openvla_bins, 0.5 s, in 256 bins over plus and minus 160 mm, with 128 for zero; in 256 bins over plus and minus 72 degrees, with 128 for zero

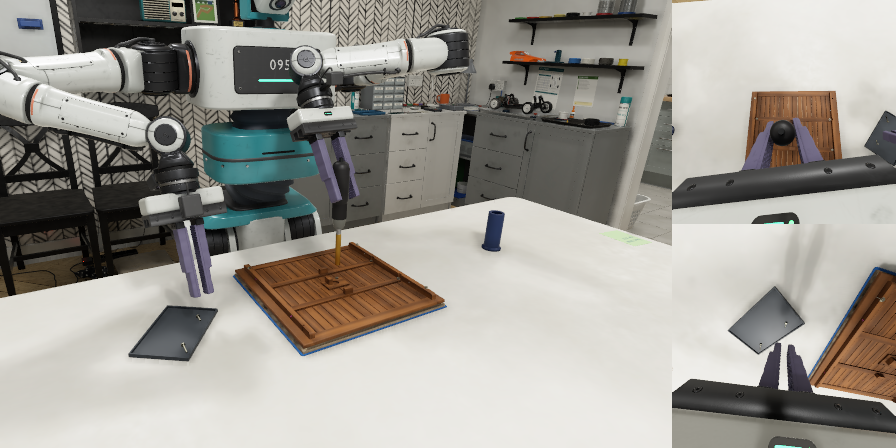R -230 109 783, 18 98 9, 79 -19 59, 12. L 15 -58 877, 29 96 -4, -76 21 -62, 34. Base. Camera 457, 3 -94 -35

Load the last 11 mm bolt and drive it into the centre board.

126 142 133 128 128 127 27 128 128 128 128 128 128 1 128 128 128
